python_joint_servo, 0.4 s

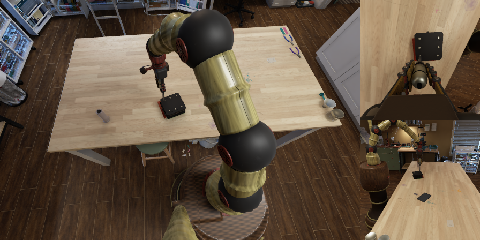R joints -22 24 26 84 1 45 93, 604 239 216, 0 1 -100, -95 -31 0, 32. Torso joints 271. Base. Camera 36 188 979, 42 -4 -91, -9 -100 0
arm.servo_j([-0.386, 0.423, 0.462, 1.462, 0.022, 0.787, 1.629])
arm.gripper.move(0.032)
torso.move(0.271)
base.move(0.000, 0.000, 0.000)

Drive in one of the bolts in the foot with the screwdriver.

arm.servo_j([-0.389, 0.428, 0.469, 1.466, 0.007, 0.777, 1.644])
arm.gripper.move(0.000)
